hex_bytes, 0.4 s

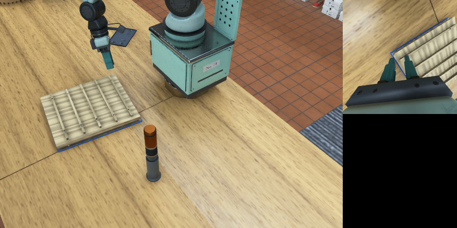R -254 825 1060, 18 95 -26, 14 -28 -95, 27. Camera 912, 0 73 69, 100 1 0

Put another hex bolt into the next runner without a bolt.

8F53AC73C7A4AE09C1B61
